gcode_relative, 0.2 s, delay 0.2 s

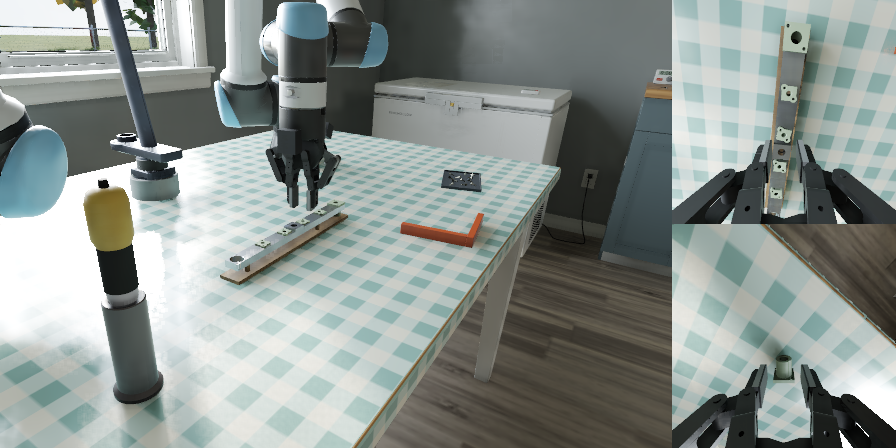R 427 -760 51, -8 11 -99, -81 -59 -1, 38. L 399 7 83, 1 -1 -100, 99 15 1, 27. Camera 843 -585 342, -49 78 -39, 84 54 3

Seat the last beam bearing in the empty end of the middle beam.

T1 G91 G1 X0.0 Y0.5 Z-7.3
